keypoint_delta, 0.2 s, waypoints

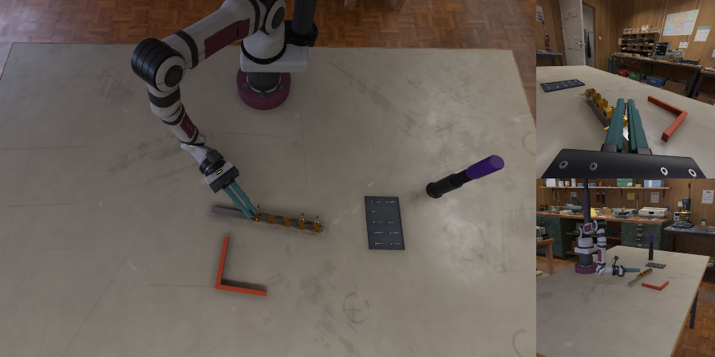R -36 705 134, 64 8 -77, -77 -1 -64, 6. Camera 781, 1 95 30, 100 -1 0

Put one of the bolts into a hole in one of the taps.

R500502500495502497504502504
